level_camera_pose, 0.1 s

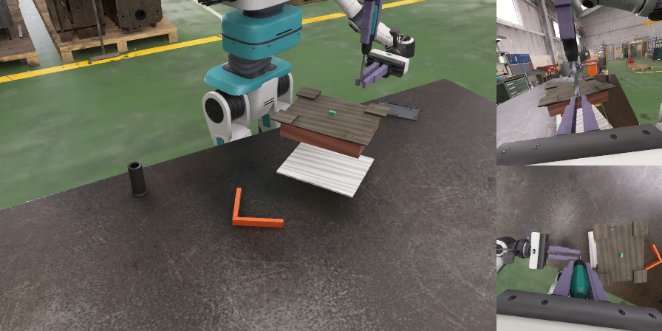R 344 445 1225, 2 100 -2, -69 0 -73, 27. L 350 588 1232, -69 14 -71, -72 0 69, 13. Base. Camera 802, 0 59 81, 100 0 0
R586611556502600498431500427027 L587647558431514429428500569013 B500500500

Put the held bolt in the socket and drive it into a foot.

R586611556502600498431499427000 L588647558431514429428500569013
